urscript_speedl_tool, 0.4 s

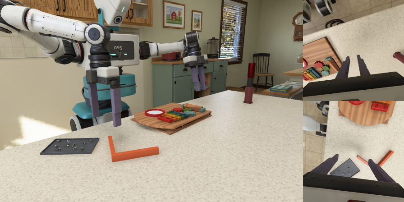R -155 206 603, 1 100 0, 70 -1 -72, 121. L 249 184 975, 17 97 -20, 84 -4 54, 30. Base. Camera 283, 0 25 97, 100 2 0

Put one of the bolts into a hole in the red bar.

speedl(in_tool([-0.190, -0.057, 0.008, -0.01, -0.01, 0.02]), a=5) # right
rq_move(1) # right
speedl(in_tool([0.000, 0.000, 0.000, 0.00, 0.00, 0.00]), a=5) # left
rq_move(196) # left
set_base([0.000, 0.000, 0.000])
